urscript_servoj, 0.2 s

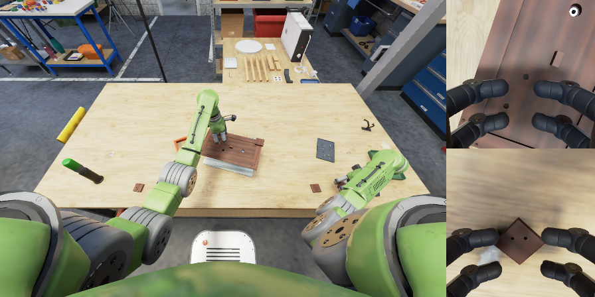R joints 54 22 17 60 42 -122 -113, 378 -606 21, 0 0 -100, -19 98 0, 37, tips 19 -27 131, 18 27 130, -18 27 131, -18 -27 131. L joints -15 18 40 53 63 -136 74, 581 7 145, 2 -22 -98, -100 -5 -1, 22, tips 18 19 131, 18 -19 131, -18 -19 131, -18 19 131. Torso joints 703. Base. Camera 104 -2 777, 54 1 -84, 1 -100 0
servoj([0.9431, 0.3799, 0.2960, 1.0440, 0.7334, -2.1218, -1.9692]) # right
rq_move(179) # right
set_thumb([0.019, -0.027, 0.131]) # right
set_index([0.018, 0.027, 0.130]) # right
set_middle([-0.018, 0.027, 0.131]) # right
set_ring([-0.018, -0.027, 0.131]) # right
servoj([-0.2690, 0.3187, 0.6999, 0.9308, 1.1043, -2.3767, 1.2844]) # left
rq_move(211) # left
set_thumb([0.018, 0.019, 0.131]) # left
set_index([0.018, -0.019, 0.131]) # left
set_middle([-0.018, -0.019, 0.131]) # left
set_ring([-0.018, 0.019, 0.131]) # left
set_torso([0.703])
set_base([0.000, 0.000, 0.0000])

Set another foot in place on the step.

servoj([0.9427, 0.3912, 0.2801, 1.0310, 0.7178, -2.0948, -1.9845]) # right
set_index([0.018, 0.026, 0.130]) # right
set_middle([-0.018, 0.027, 0.130]) # right
set_ring([-0.018, -0.026, 0.131]) # right
set_base([0.000, 0.000, 0.0004])
